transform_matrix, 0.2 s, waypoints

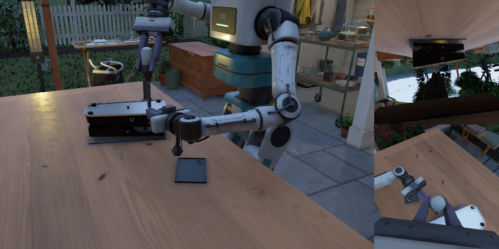R 506 161 1061, 35 37 -86, 72 -69 0, 37. L 497 162 905, 17 -98 -12, 98 18 -1, 3. Base. Camera 754 1157 1282, -34 -86 -38, -93 37 0
right matrix: 0.592 0.724 0.353 0.506 0.623 -0.689 0.370 0.161 0.511 0.001 -0.860 1.061; gripper: 0.037
left matrix: -0.027 0.984 0.174 0.497 0.121 0.176 -0.977 0.162 -0.992 -0.005 -0.124 0.905; gripper: 0.003
base: 0.000 0.000 0.000

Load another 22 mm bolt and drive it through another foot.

right matrix: 0.594 0.724 0.351 0.506 0.624 -0.690 0.367 0.160 0.507 0.001 -0.862 1.057; gripper: 0.000
left matrix: -0.022 0.984 0.175 0.497 0.109 0.176 -0.978 0.162 -0.994 -0.002 -0.111 0.909; gripper: 0.000
